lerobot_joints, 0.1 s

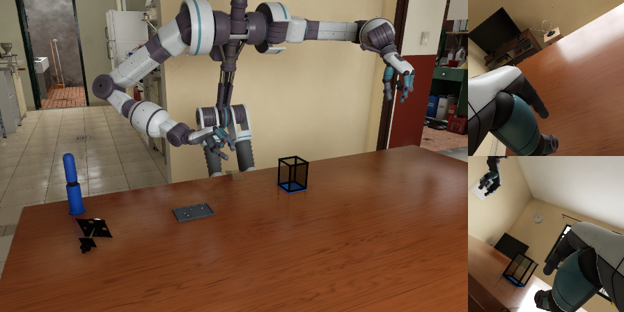R joints -20 49 -15 128 46 21 -22, 405 -179 84, 71 41 -57, 48 31 82, 16, tips 21 33 153, 23 84 155, 9 54 93. L joints 93 84 -76 123 57 -65 56, 617 439 295, 0 0 -100, -98 -18 0, 19, tips 21 -31 153, 23 -85 155, 8 -54 93. Torso joints 502. Base. Camera 1623 -660 522, -87 36 -33, 38 92 0
{"right_j1.pos": -19.7, "right_j2.pos": 48.9, "right_j3.pos": -14.8, "right_j4.pos": 127.6, "right_j5.pos": 46.1, "right_j6.pos": 20.6, "right_j7.pos": -22.1, "right_grip.pos": 13, "right_thumb_x.pos": 21.0, "right_thumb_y.pos": 32.6, "right_thumb_z.pos": 152.7, "right_index_x.pos": 22.7, "right_index_y.pos": 83.5, "right_index_z.pos": 154.6, "right_middle_x.pos": 8.9, "right_middle_y.pos": 54.5, "right_middle_z.pos": 92.9, "left_j1.pos": 92.5, "left_j2.pos": 84.2, "left_j3.pos": -76.0, "left_j4.pos": 122.8, "left_j5.pos": 56.6, "left_j6.pos": -65.2, "left_j7.pos": 56.2, "left_grip.pos": 16, "left_thumb_x.pos": 21.4, "left_thumb_y.pos": -30.7, "left_thumb_z.pos": 153.1, "left_index_x.pos": 22.8, "left_index_y.pos": -85.1, "left_index_z.pos": 155.1, "left_middle_x.pos": 8.3, "left_middle_y.pos": -54.4, "left_middle_z.pos": 92.8, "t1.pos": 501.8, "forward.pos": 0.0, "left.pos": 0.0, "turn_left.pos": 0.0}

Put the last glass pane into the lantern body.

{"right_j1.pos": -21.1, "right_j2.pos": 38.2, "right_j3.pos": -18.4, "right_j4.pos": 122.0, "right_j5.pos": 40.1, "right_j6.pos": 35.6, "right_j7.pos": -26.1, "right_grip.pos": 14, "right_thumb_x.pos": 21.1, "right_thumb_y.pos": 32.4, "right_thumb_z.pos": 152.7, "right_index_x.pos": 22.5, "right_index_y.pos": 83.6, "right_index_z.pos": 154.5, "right_middle_x.pos": 8.9, "right_middle_y.pos": 54.5, "right_middle_z.pos": 92.2, "left_j1.pos": 92.5, "left_j2.pos": 84.1, "left_j3.pos": -76.1, "left_j4.pos": 122.7, "left_j5.pos": 56.5, "left_j6.pos": -65.3, "left_j7.pos": 56.2, "left_grip.pos": 15, "left_thumb_x.pos": 21.5, "left_thumb_y.pos": -30.4, "left_thumb_z.pos": 153.2, "left_index_x.pos": 22.7, "left_index_y.pos": -84.8, "left_index_z.pos": 155.0, "left_middle_x.pos": 8.0, "left_middle_y.pos": -54.5, "left_middle_z.pos": 92.2, "t1.pos": 501.8, "forward.pos": 0.0, "left.pos": 0.0, "turn_left.pos": 0.0}
